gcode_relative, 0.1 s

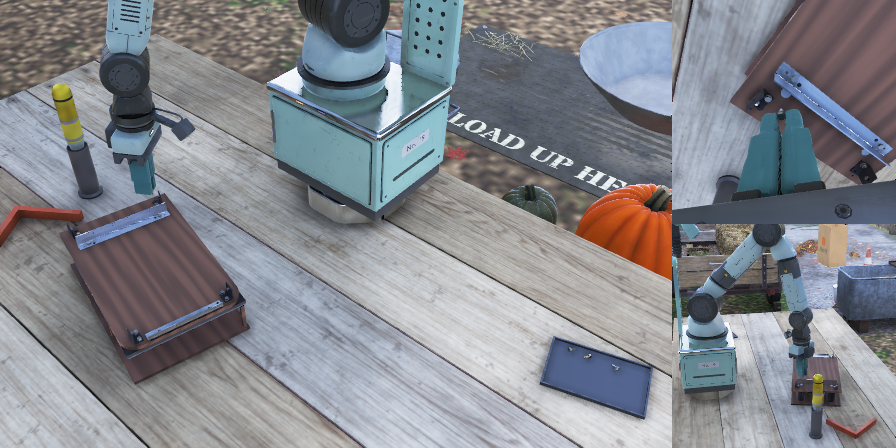R 346 -177 132, 4 -3 -100, 82 57 2, 6. Camera 835 707 871, -56 -51 -66, -67 75 -1

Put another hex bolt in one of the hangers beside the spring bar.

G91 G1 X-1.7 Y-8.2 Z-1.4 A0.3 B0.6 C-0.3 S0.1
